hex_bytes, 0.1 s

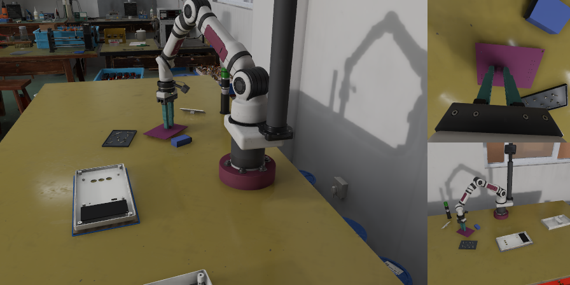R -176 514 1326, 1 100 0, -51 0 -86, 21. Camera 1303, 0 41 91, 100 0 0

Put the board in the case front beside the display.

7FF803808800800800BC8
